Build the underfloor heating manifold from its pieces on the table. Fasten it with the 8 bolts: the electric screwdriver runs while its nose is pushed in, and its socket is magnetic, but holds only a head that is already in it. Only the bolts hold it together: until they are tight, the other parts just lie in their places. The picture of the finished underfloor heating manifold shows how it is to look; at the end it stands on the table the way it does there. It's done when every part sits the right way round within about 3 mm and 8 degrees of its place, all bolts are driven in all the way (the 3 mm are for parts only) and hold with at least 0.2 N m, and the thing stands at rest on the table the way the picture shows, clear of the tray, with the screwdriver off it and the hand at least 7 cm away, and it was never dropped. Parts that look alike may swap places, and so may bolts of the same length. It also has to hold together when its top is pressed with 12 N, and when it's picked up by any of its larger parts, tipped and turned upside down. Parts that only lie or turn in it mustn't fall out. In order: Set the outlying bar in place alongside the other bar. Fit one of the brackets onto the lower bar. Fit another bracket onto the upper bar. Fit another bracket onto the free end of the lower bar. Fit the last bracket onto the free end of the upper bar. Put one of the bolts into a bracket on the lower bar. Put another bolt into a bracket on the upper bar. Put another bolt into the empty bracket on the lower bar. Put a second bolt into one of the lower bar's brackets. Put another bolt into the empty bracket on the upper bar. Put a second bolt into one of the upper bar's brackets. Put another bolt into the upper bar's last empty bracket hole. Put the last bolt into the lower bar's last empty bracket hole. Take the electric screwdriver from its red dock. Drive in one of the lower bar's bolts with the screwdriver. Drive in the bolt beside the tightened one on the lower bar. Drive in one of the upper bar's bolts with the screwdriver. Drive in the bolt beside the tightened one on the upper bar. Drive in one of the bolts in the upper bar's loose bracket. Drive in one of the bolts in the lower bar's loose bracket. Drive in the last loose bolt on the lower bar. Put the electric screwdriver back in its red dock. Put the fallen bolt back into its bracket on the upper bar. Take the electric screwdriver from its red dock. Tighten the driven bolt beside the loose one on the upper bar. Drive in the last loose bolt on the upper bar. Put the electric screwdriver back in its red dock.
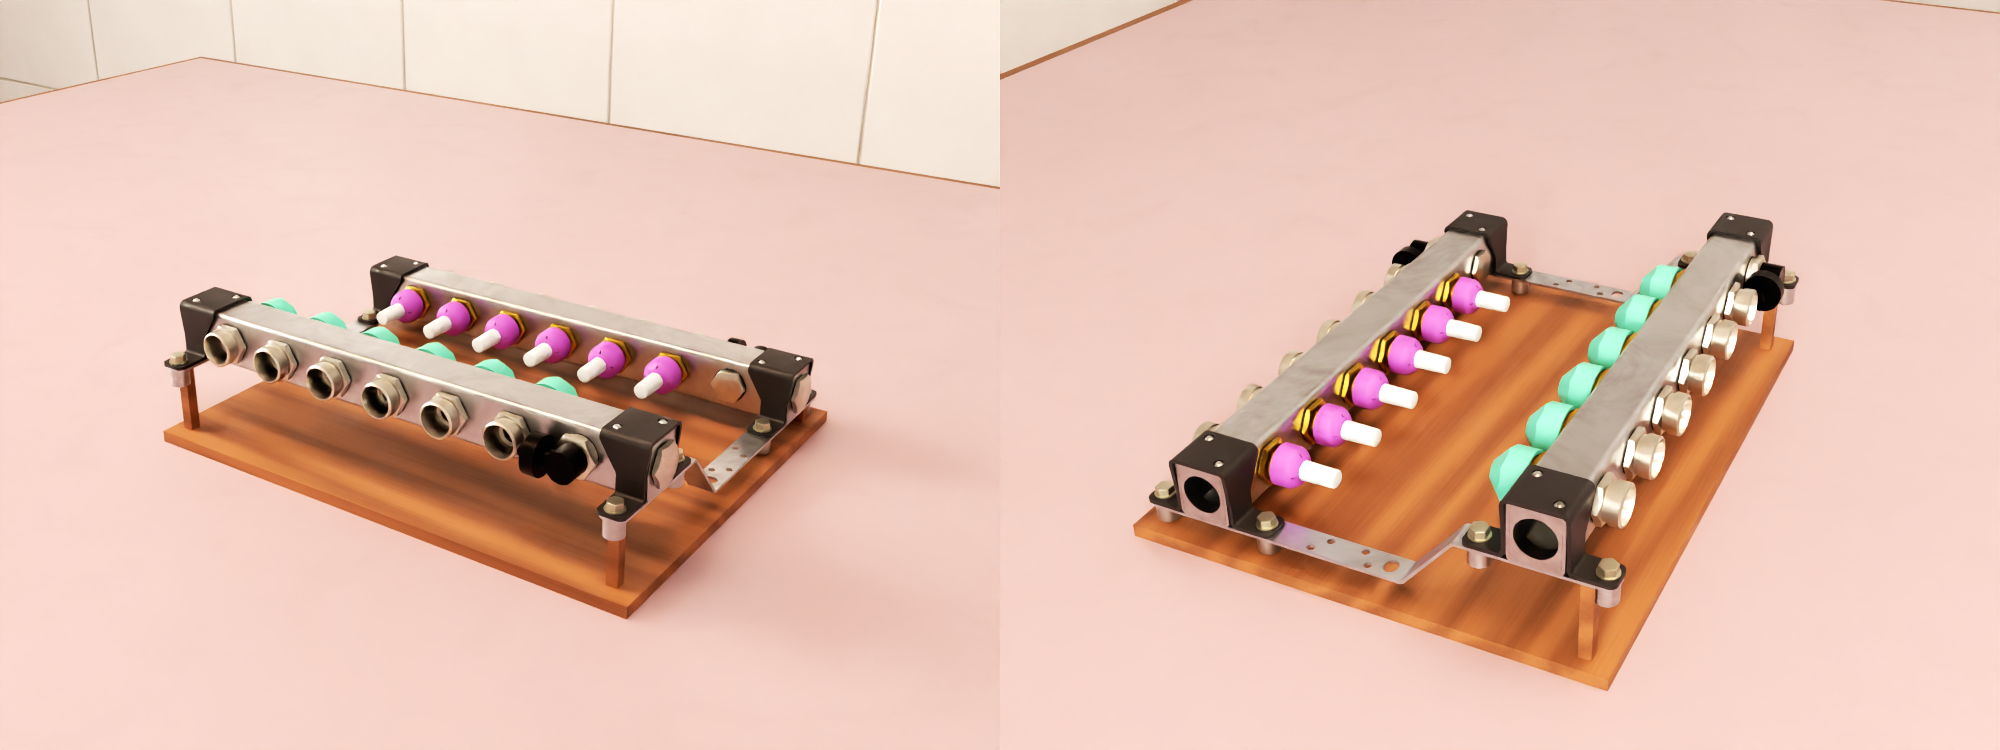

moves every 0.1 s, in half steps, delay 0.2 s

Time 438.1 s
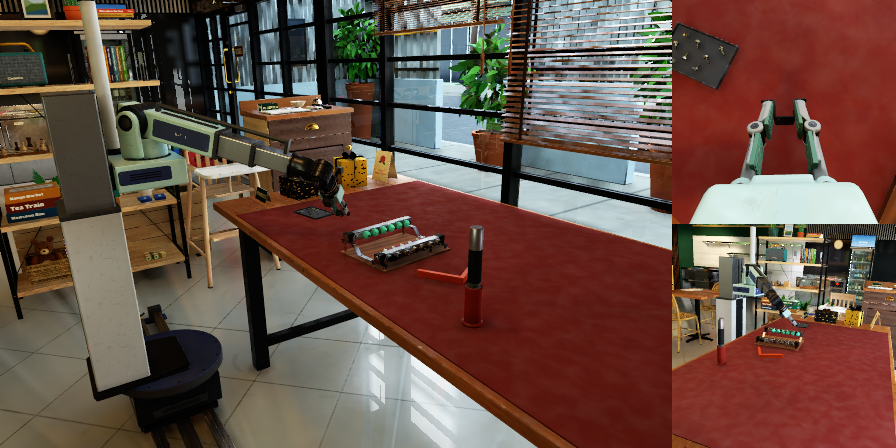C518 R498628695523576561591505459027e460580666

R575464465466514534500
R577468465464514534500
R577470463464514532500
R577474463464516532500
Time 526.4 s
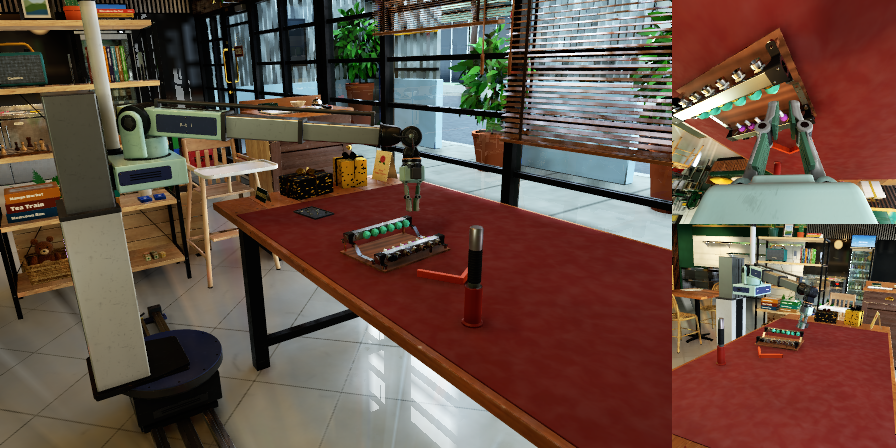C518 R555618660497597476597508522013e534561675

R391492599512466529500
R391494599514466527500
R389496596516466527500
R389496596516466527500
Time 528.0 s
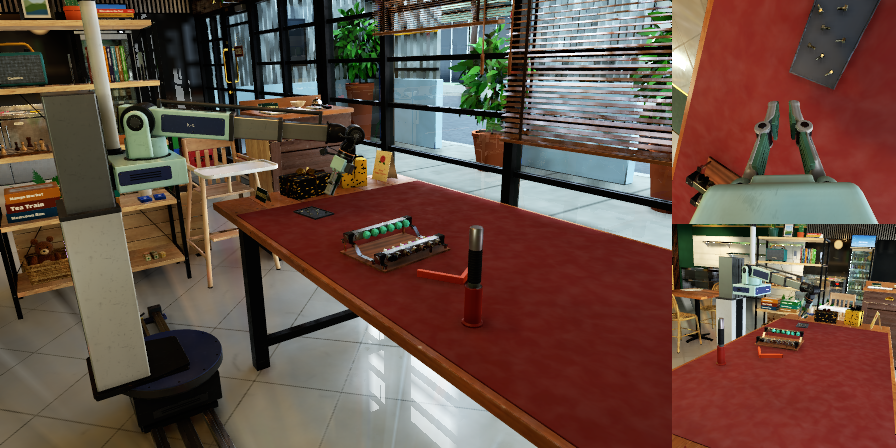C518 R484618723454588495539525588013e486564723

R397532591525474520500
R406544584523478516500
R419556572517484513500
R438562556511490509500
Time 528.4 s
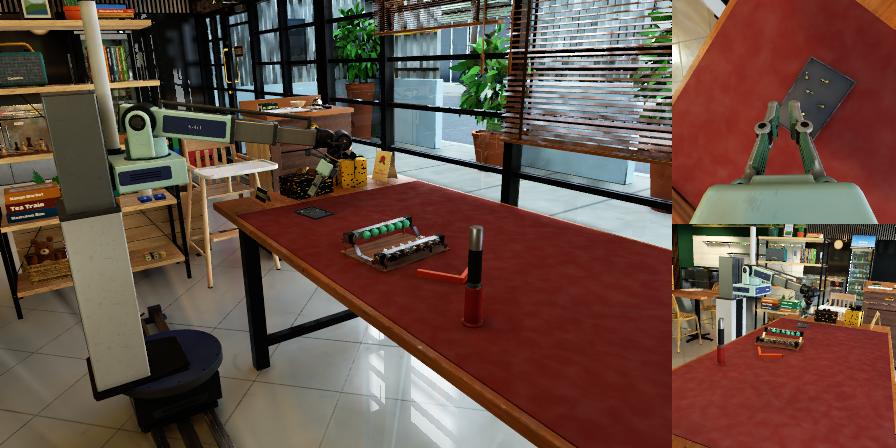C518 R469622737446584499525517595013e477568731

R457564539508494505500
R476558522
R487548511
R496532506
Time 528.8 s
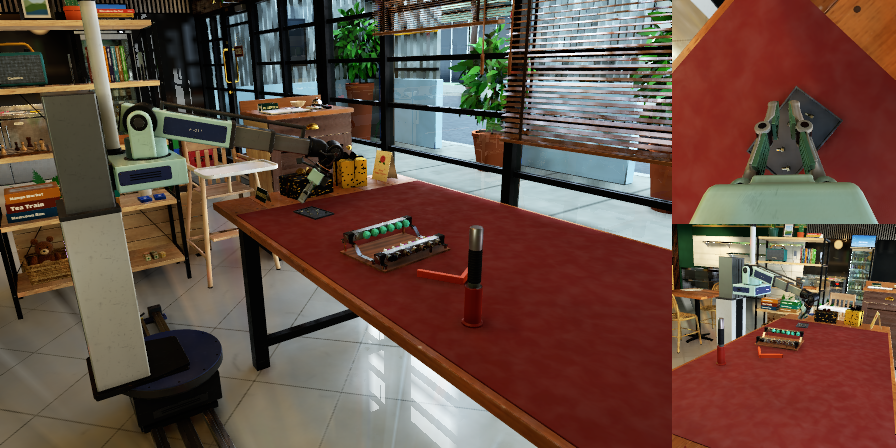C518 R459632745442581501518512598013e470578738

hold
hold
hold
hold
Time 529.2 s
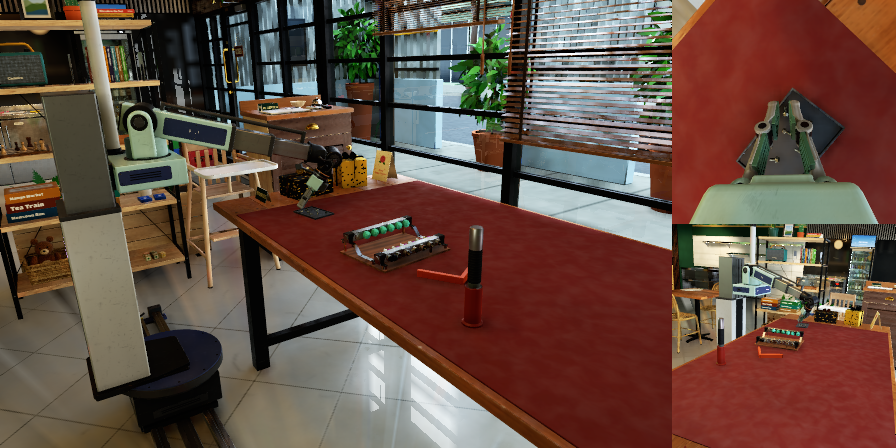C518 R458637746442581501518511598013e468583739

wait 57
R500502500
R500506500
R500510500
R500512500
R500514500
R500512500
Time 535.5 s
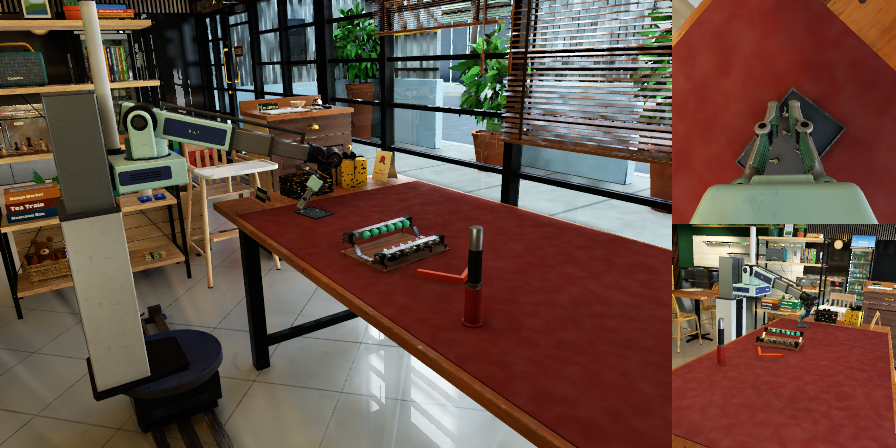C518 R458638746442581501518511598013e468584739

R500512500
R500510500
R500510500
hold
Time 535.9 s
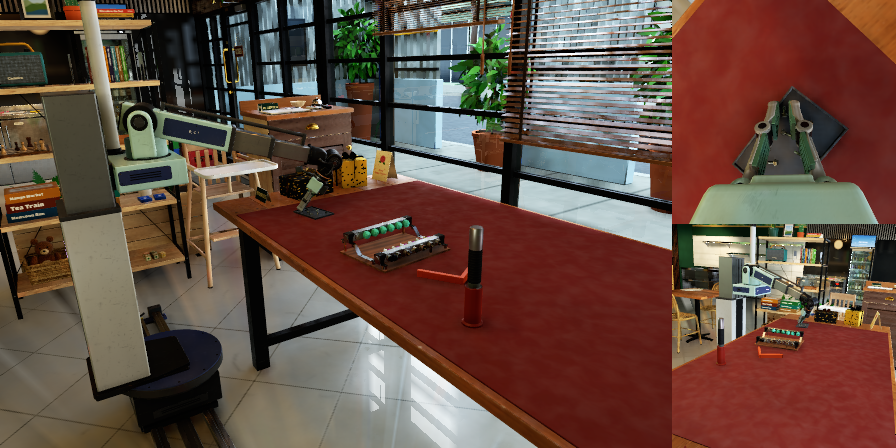C518 R458639746442581501518511598013e468586739

R500504500
hold
R500502500
hold
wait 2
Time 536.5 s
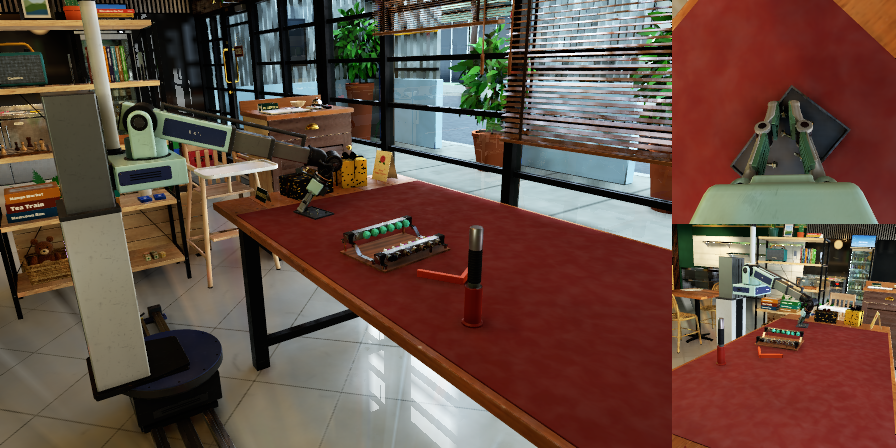C518 R458641746442581501518511598013e469587739

hold
hold
hold
hold
R500502500500500500488
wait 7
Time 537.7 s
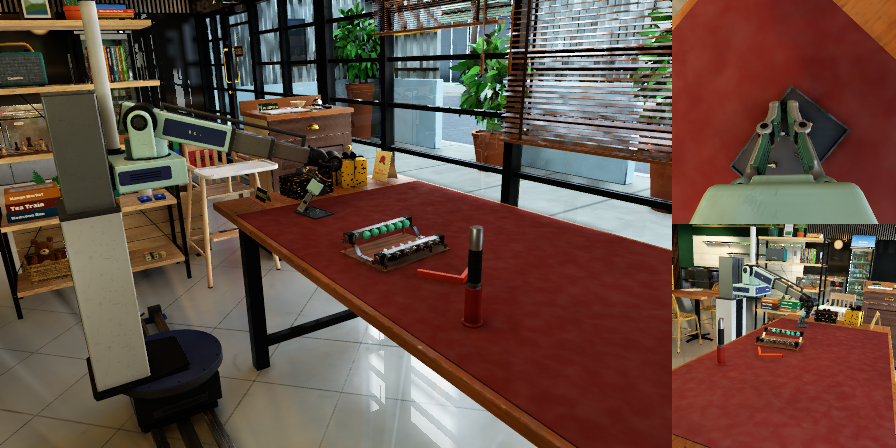C518 R458641746442581501518511598009e469587739

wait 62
R500496500
R500488500
R502472498
R504454496
R519444485496502500500
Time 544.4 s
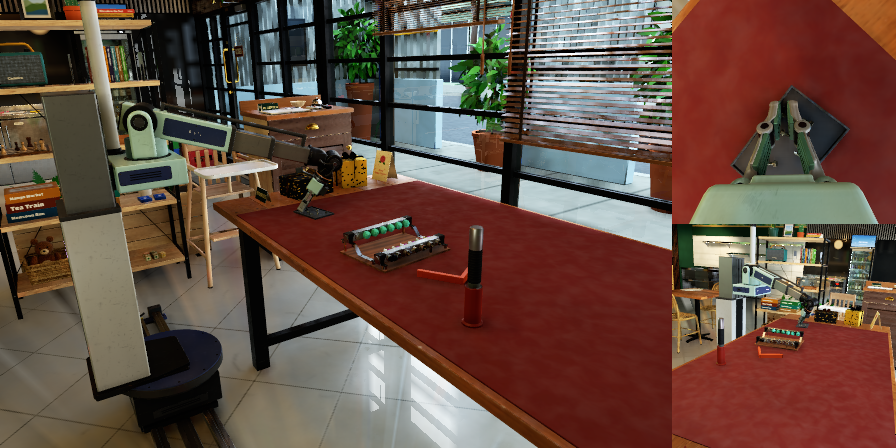C518 R459639746442581501518511598008e469585739

R538438469490506497500
R559442454482510493500
R572450445473516488500
R576462443467520484500
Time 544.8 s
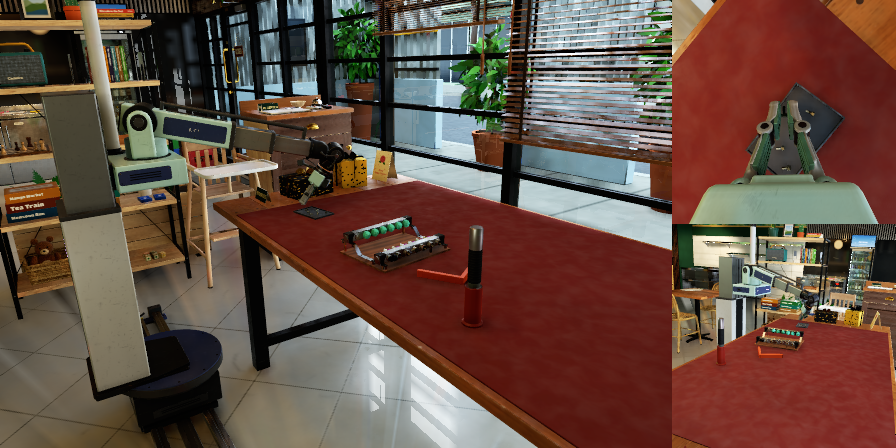C518 R462631744443582500520514597008e470579738

R576470443463524481500
R576476443463526479500
R574482441463526479500
R576486441463526477500
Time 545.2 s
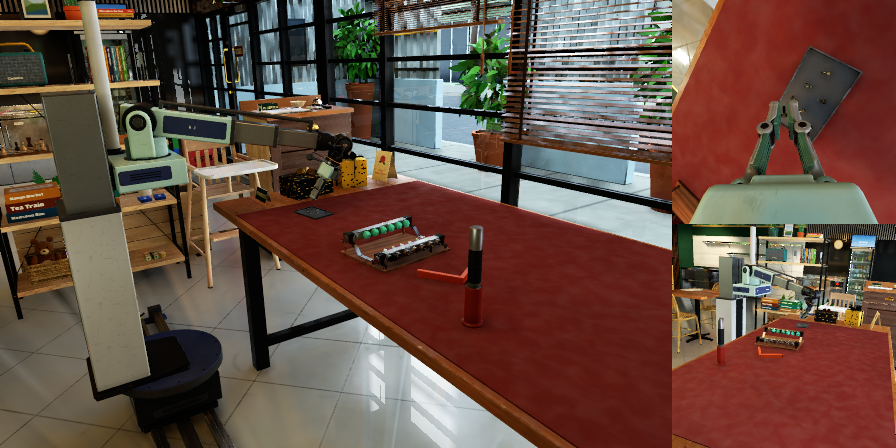C518 R474625735449586491532528591008e478572734

R576488441463526477500
R576490443466526476500
R578490441466526476500
R578490441466526474500
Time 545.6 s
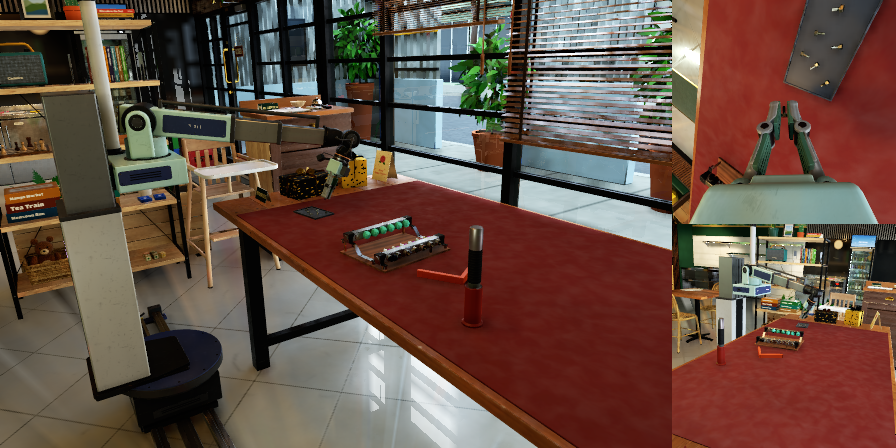C518 R486622725458589481548540578008e485568732

R578490439468526474500
R578490441468526472500
R578492441470526470500
R580492441470526470500
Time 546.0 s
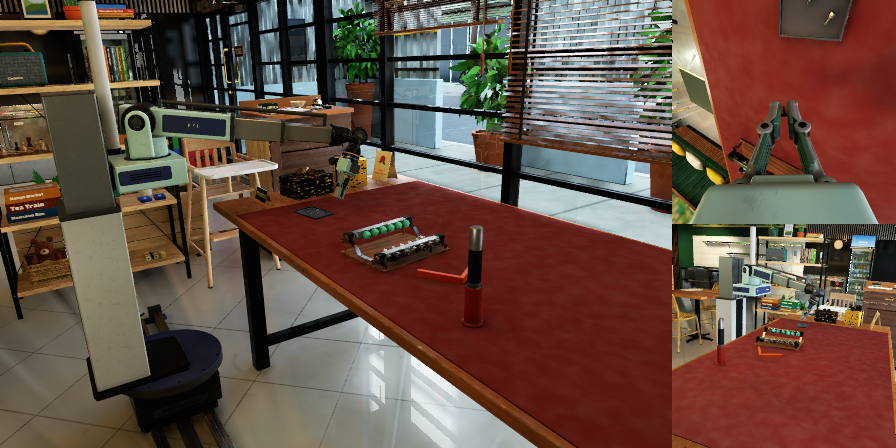C518 R498621716467590471565544562008e492566729

R580494441470526470500
R580492441472526468500
R578492441472526468500
R576492441474526466500
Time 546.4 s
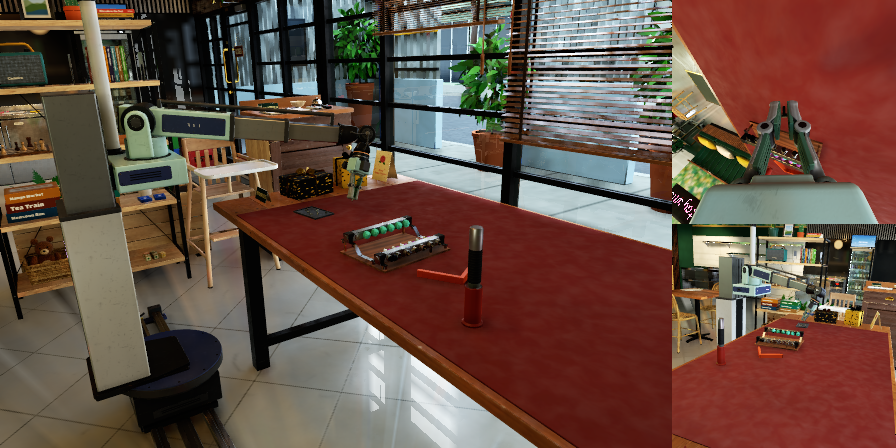C518 R511619707476589460579541545008e499565726

R576494441474526466500
R578496441474524466500
R578496439476524464500
R581500437477524462500
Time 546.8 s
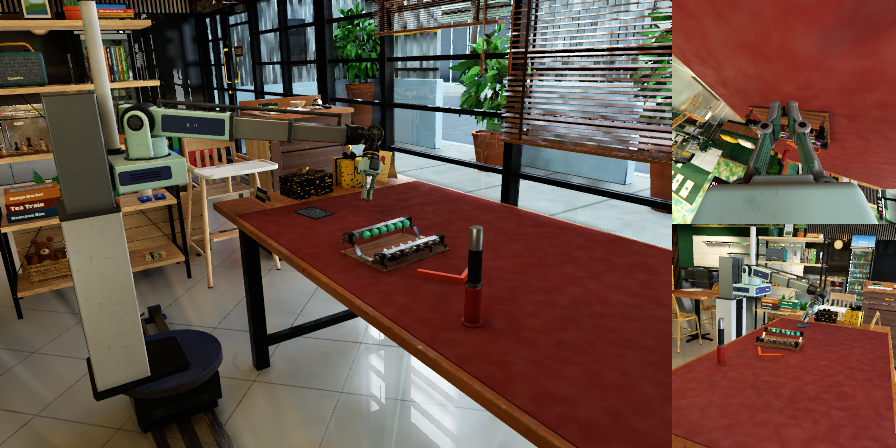C518 R525618696487585449592529525008e508566722

R579502435477524462500
R581508433478522464500
R585514432480520467500
R579524433486516471500
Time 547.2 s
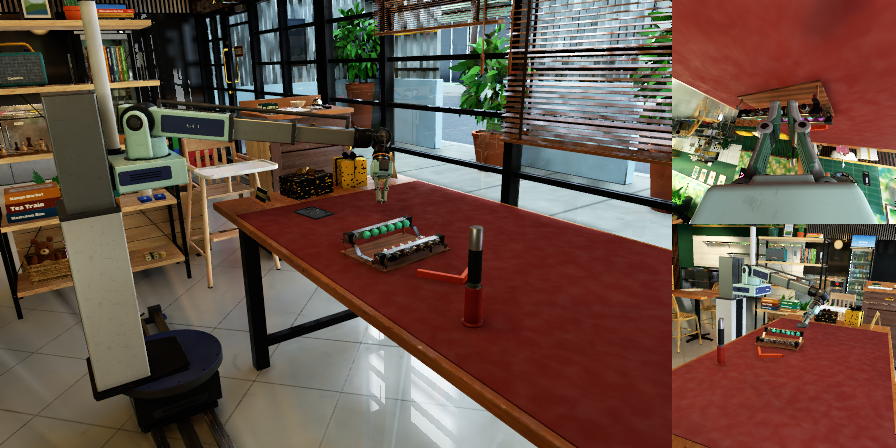C518 R536618688495581441598514511008e513568719

R566536440489510479500
R545544455493506487500
R526548470
R513544481
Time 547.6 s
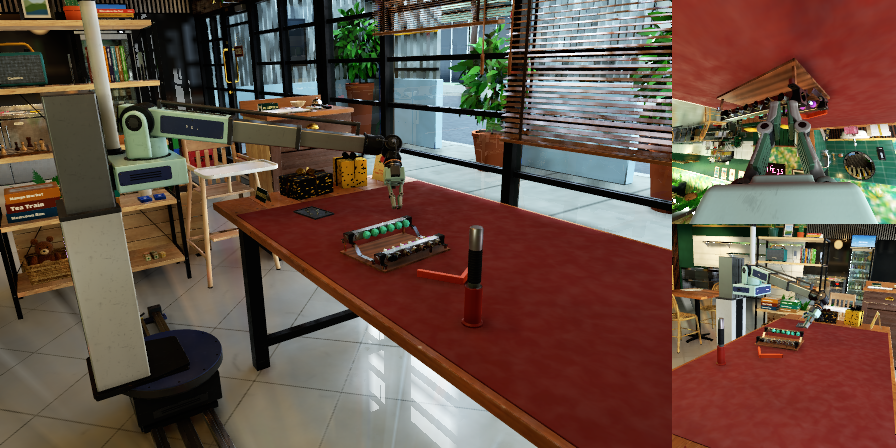C518 R548622677501576435600500502008e522574714

R505538486
R503528492
R500518496
R500508498
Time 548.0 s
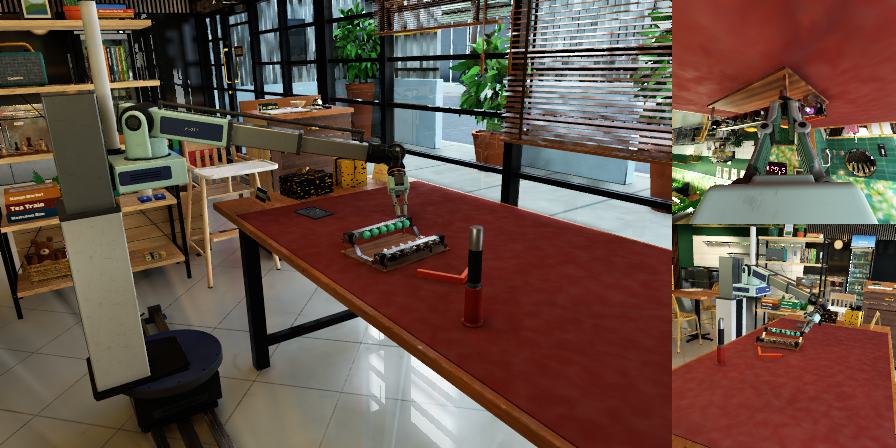C518 R550629674502575434600499502008e524582710

hold
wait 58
R500502500502500500500
R500502498
R500504498502500502500
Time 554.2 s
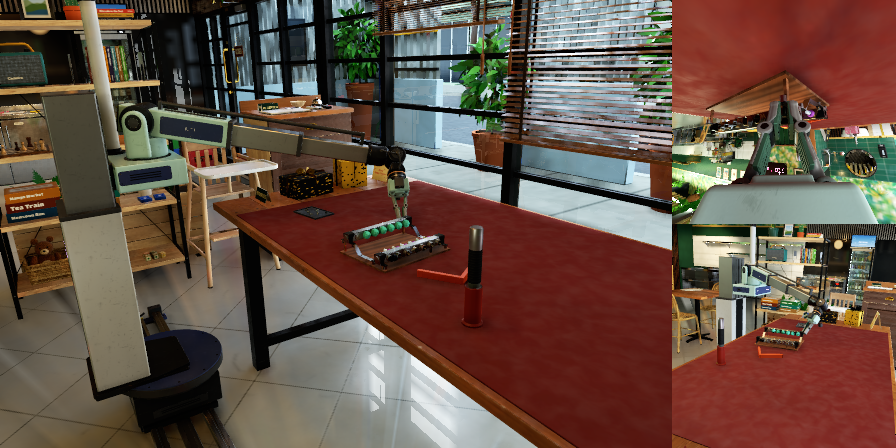C518 R550630674502575434600499502008e525582710

hold
R500504500
R500504500
R500504500
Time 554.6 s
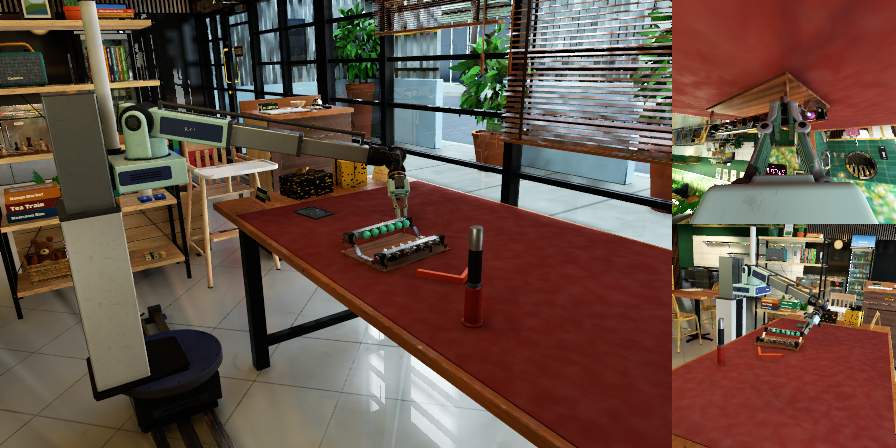C518 R550631674502576435600499502008e525583710

R500504500
R500504500
R500506500
R500506500498500500500
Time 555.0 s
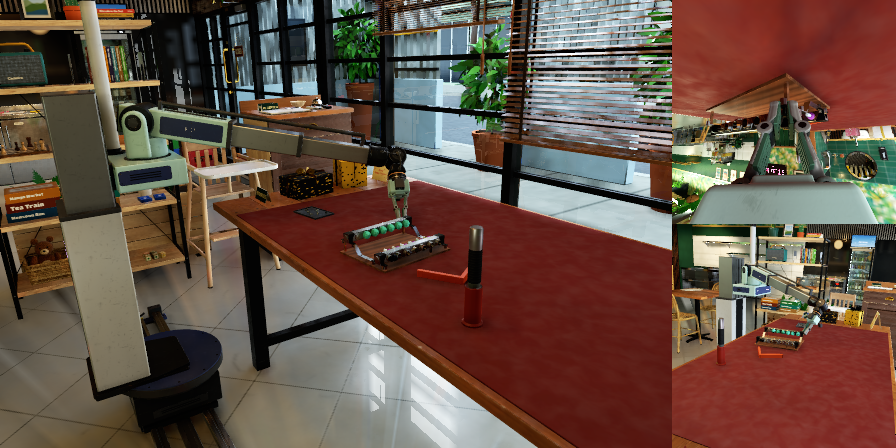C518 R550631674501576435600500502008e525583710

R498506502496500500500
hold
hold
hold
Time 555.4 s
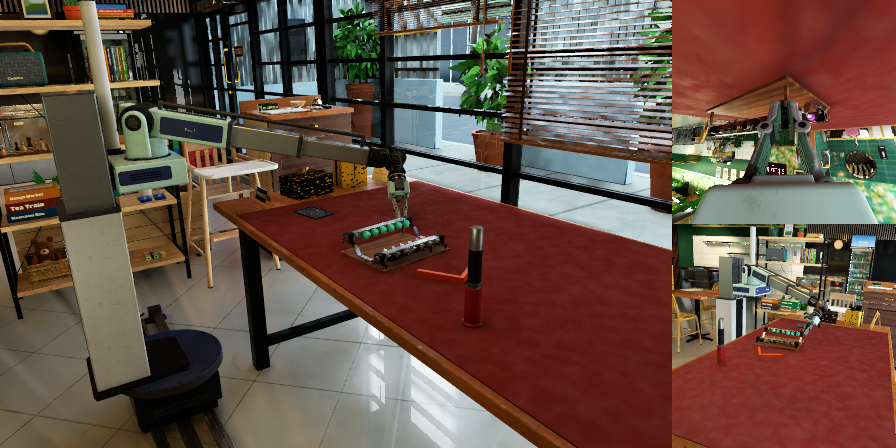C518 R550632674501575434600500502008e525584710

hold
hold
hold
hold
R500500500
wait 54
R500500500500500500515
R500500500500500500505
hold
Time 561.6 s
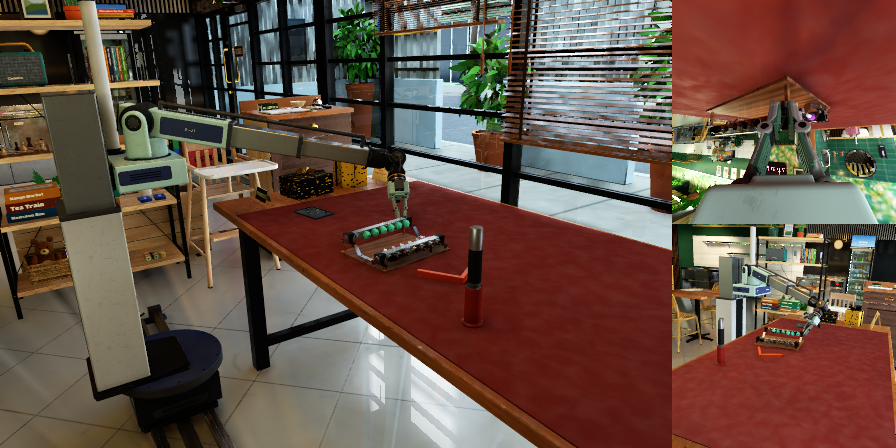C518 R550633674502575434600499502008e525585710

hold
hold
hold
hold
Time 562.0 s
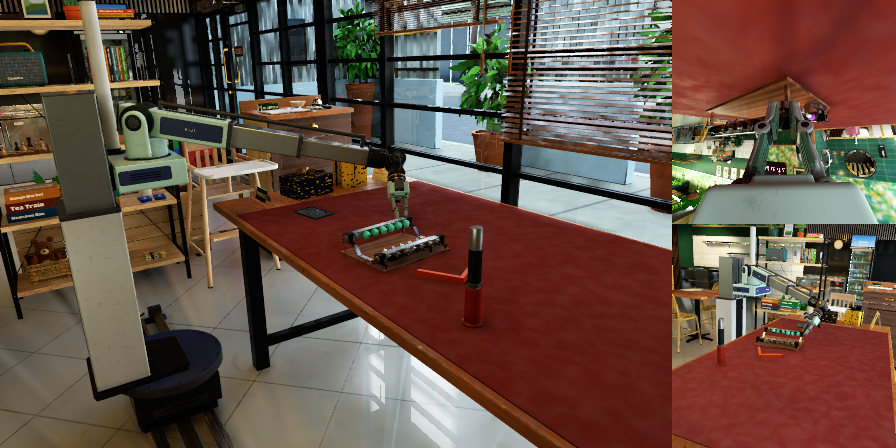C518 R550633674502575434600499502014e525585710

hold
hold
hold
hold
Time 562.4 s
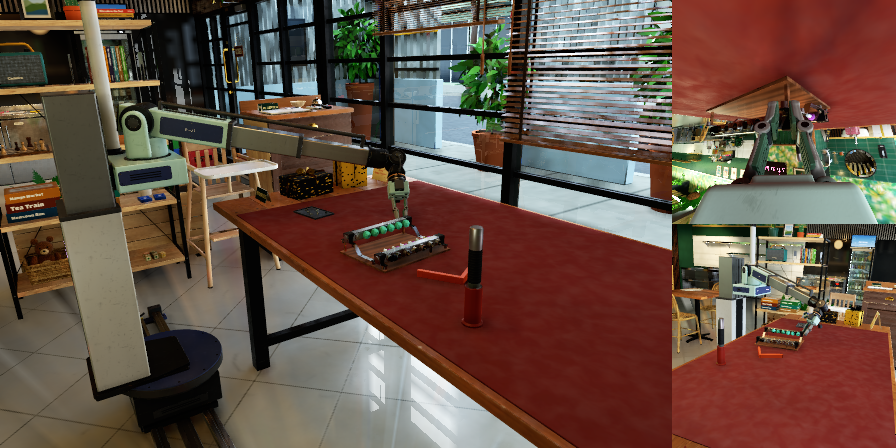C518 R550633674502575434600499502014e525585710

hold
hold
hold
hold
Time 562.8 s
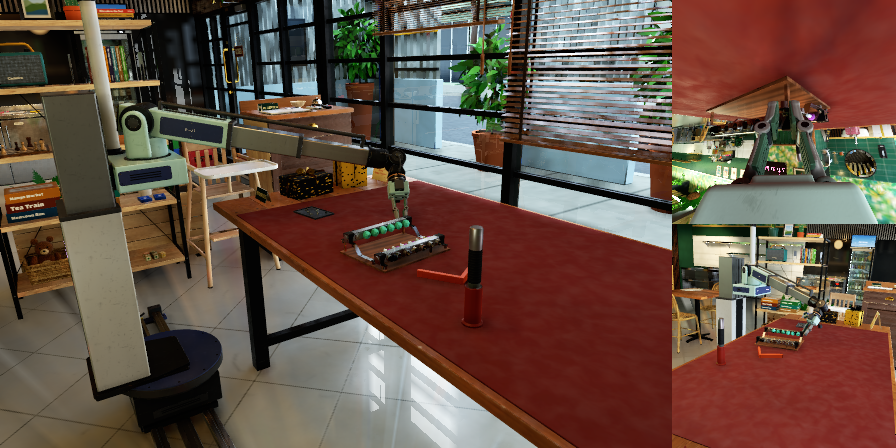C518 R550633674502575434600499502014e525585710

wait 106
R500494502
R500486504
R499472510
R499458516
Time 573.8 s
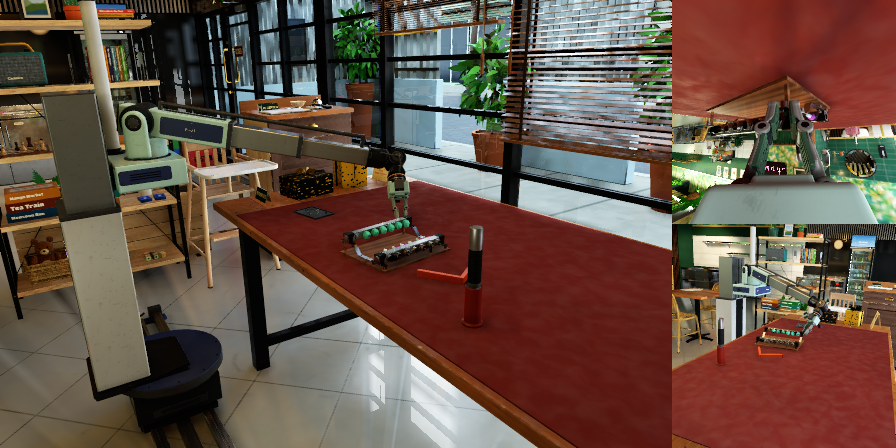C518 R550632674502575434600499502014e525585710

R486448529504500498500
R469444544508502495504
R448450556517504489500
R433460567527506482500
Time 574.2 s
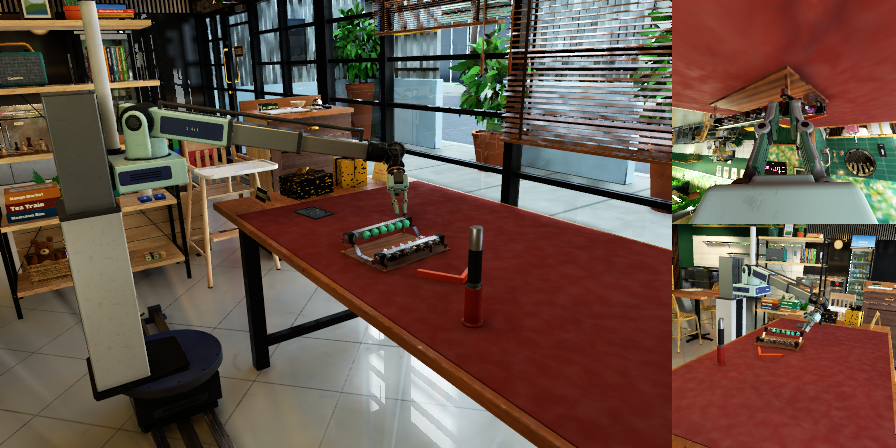C518 R549626677502575434600499502014e524579712

R425472567536508476500
R421482563540508475500
R424488559542510475500
R426492557544510475500
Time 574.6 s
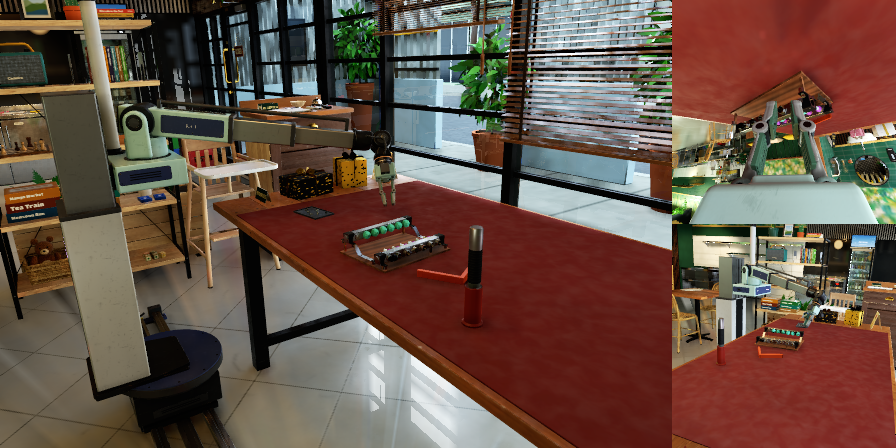C518 R539620687508584446599489498018e512570716

R426496557546510477500
R426498557546510477500
R426500557546512479500
R426502557546512479500
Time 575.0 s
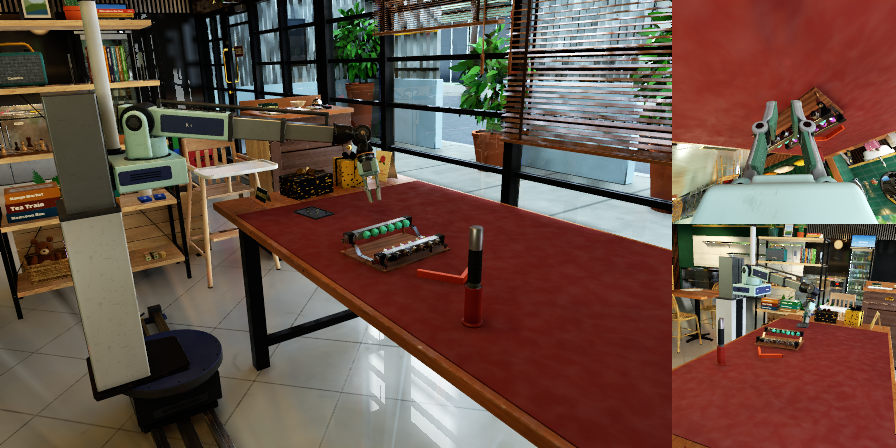C518 R527619696517592466597478489018e495563714

R426504555547512481500
R426504553547512481500
R424504553547512481500
R424504553547512481500
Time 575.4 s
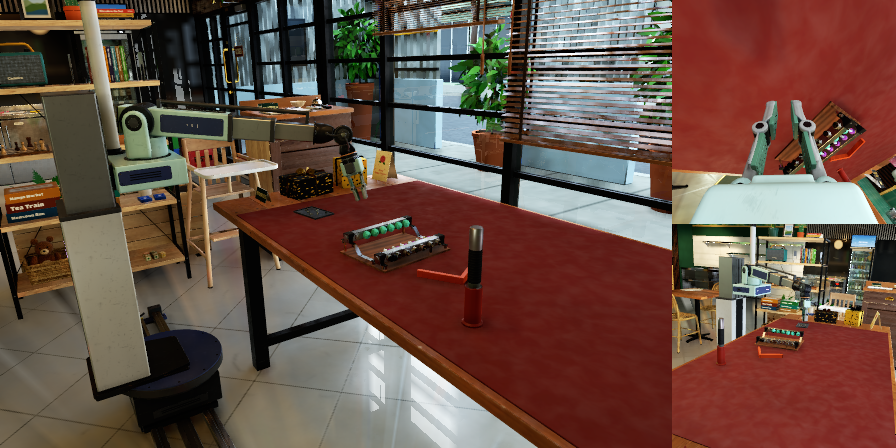C518 R515619705527596488593471476018e478561711

R424506553547510483500
R426506553549510485500
R426508553549510485500
R426508553549510485500
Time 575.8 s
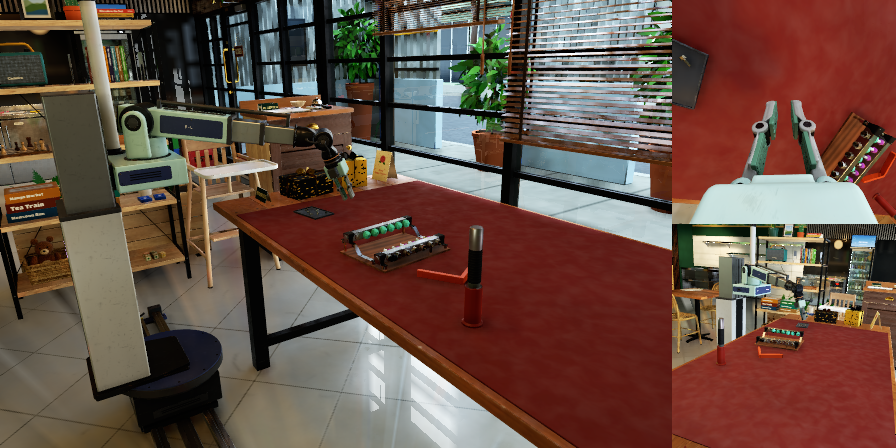C518 R502620714537592514588471462018e456564706

R426508553549510487500
R426510553549510489500
R426512553551508490500
R426516555551508490500
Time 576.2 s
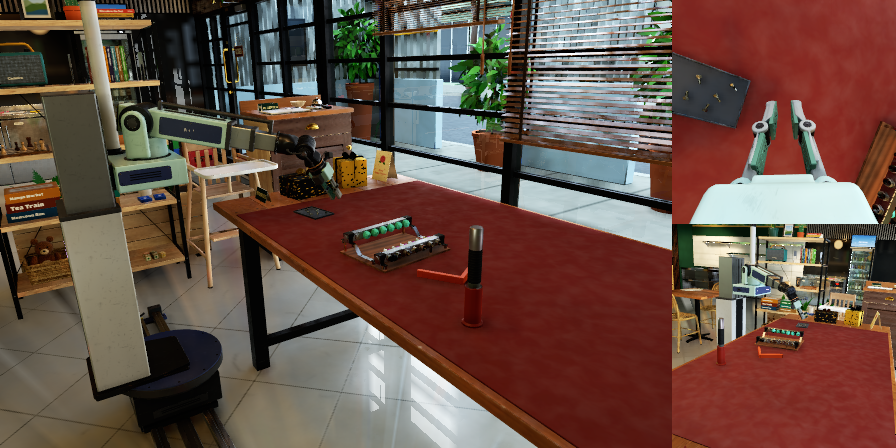C518 R490622723544583535583477450018e441569703

R426518555551508490500
R428518555551508492500
R426524555549506491500
R424532557547504493500
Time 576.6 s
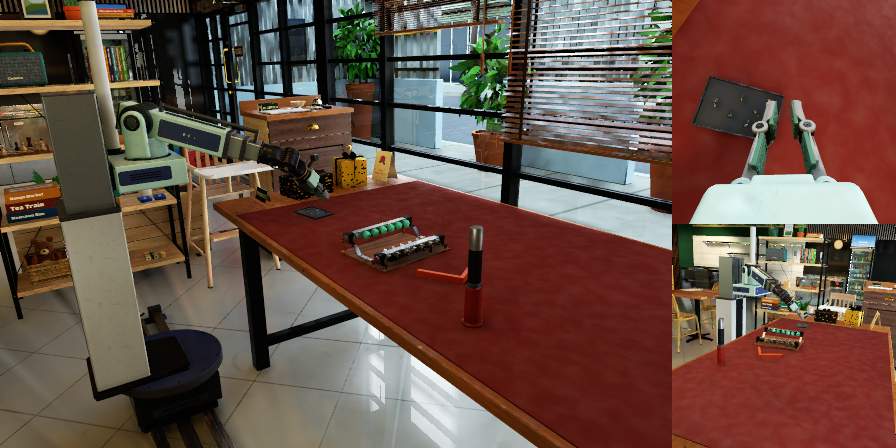C518 R480624731550570552580486442018e430575702

R430540553538504495500
R441546544528502496500
R458548531516502499500
R475546518
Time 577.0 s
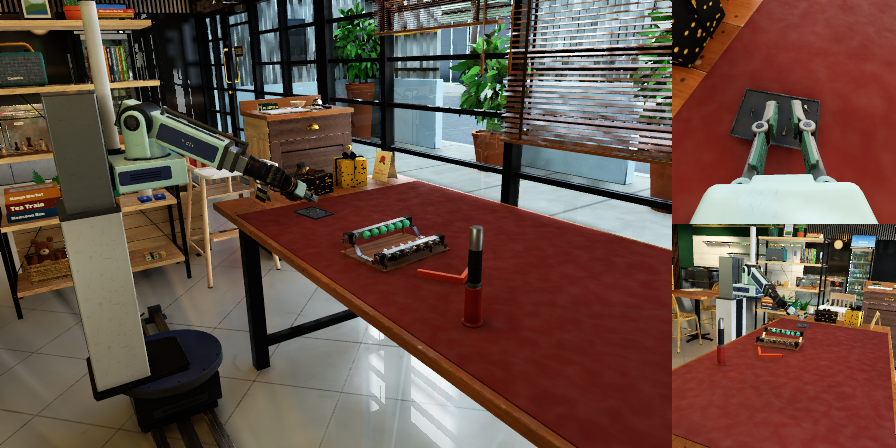C518 R468630740554554565578497438018e417586702

R487536509504500500500
R496522504
hold
hold
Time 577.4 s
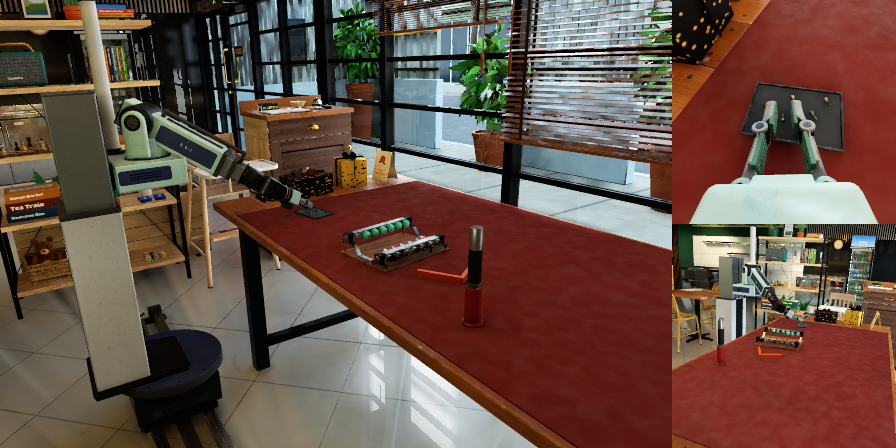C518 R464637743554550568578500437018e412594704

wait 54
R500502500
R498506502
R498510502
R498514502
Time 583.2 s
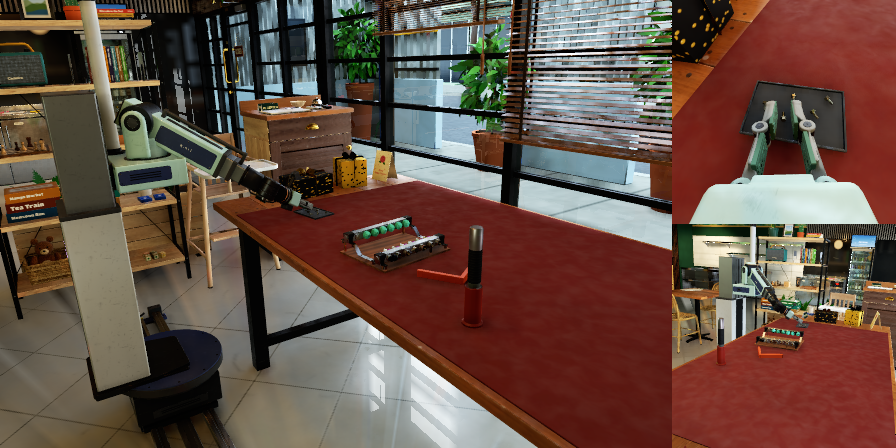C518 R464637743554550568578500438018e412595704

R500514502
R500514500
R500512500
R500510500
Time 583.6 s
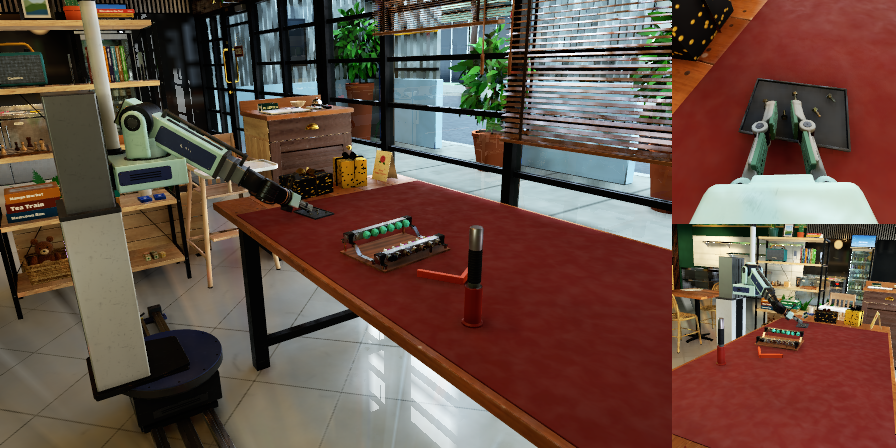C518 R463639743554550568578500438018e412597704

hold
R500504500
R500504500
hold
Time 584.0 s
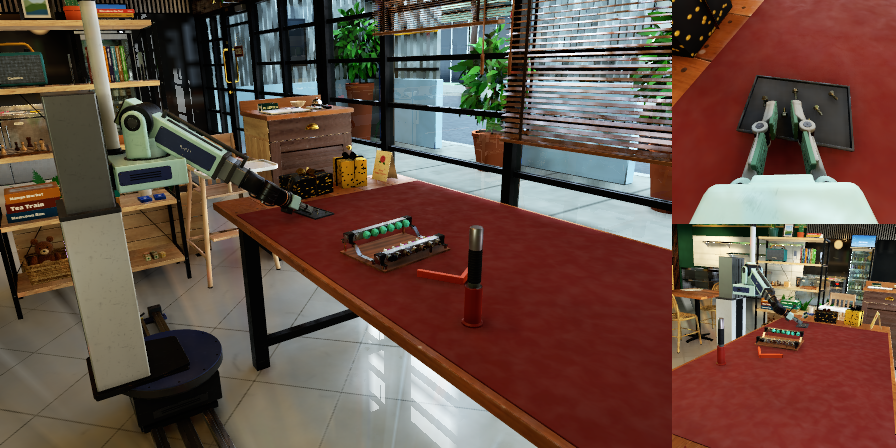C518 R463641743554550568578500438018e412598704

R500502500500500500491
R500502500500500500491
R500502500500500500491
hold
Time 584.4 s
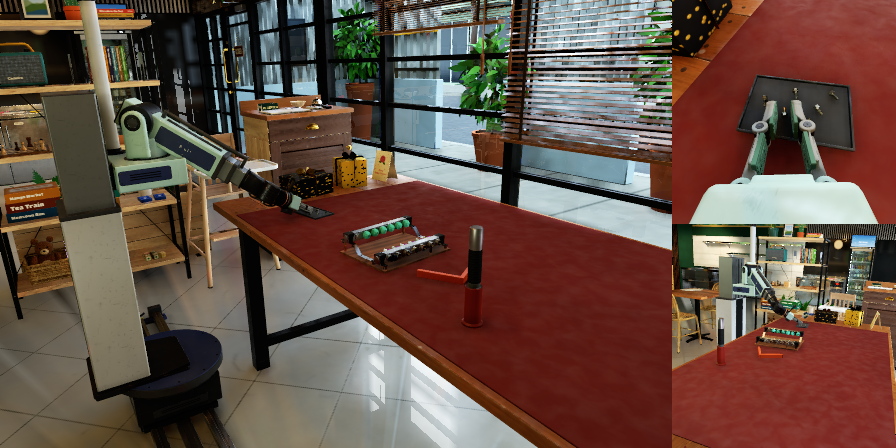C518 R463641743554549568578500438018e412599704

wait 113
R500496500
R500482500
R502462496498500500500
R505444486
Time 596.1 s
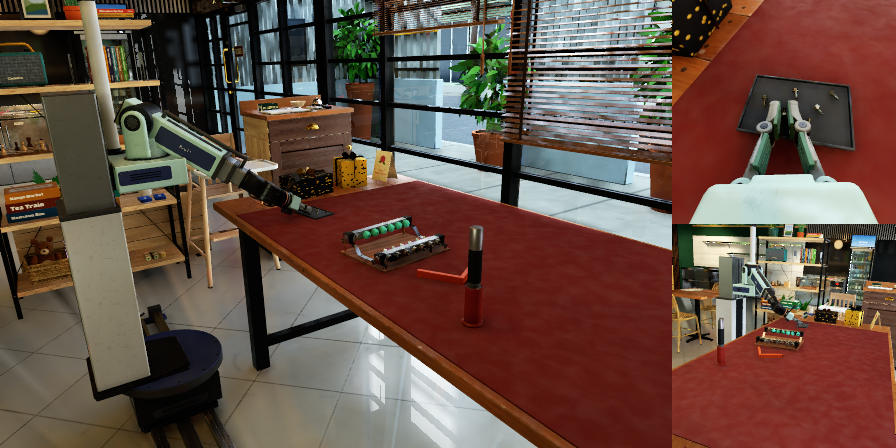C518 R463641743554549568578500438009e412598704

R512432471492498499500
R522422447486496497500
R529420426478492496500
R537424404468488494500
